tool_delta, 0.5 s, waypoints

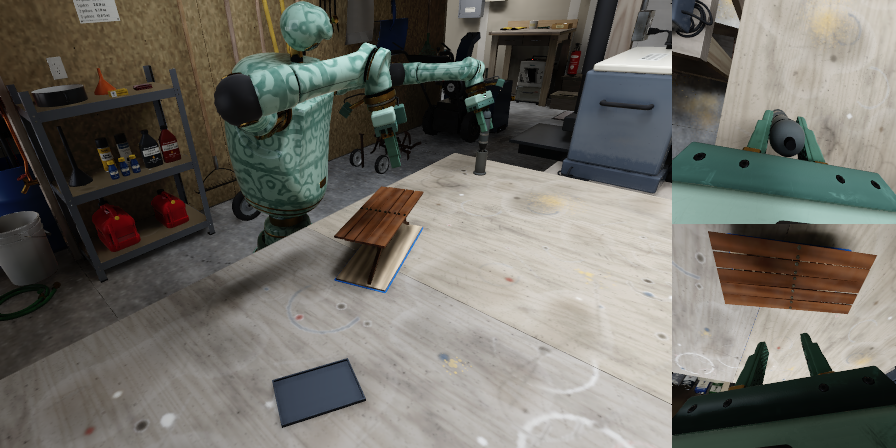R 118 317 874, 24 97 -4, 13 1 99, 46. L 522 421 1425, 28 91 -29, -72 0 -70, 31. Base. Camera 601, -3 48 87, 100 6 0

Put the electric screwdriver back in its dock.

R500500500 L497500505500500500469 B500500500
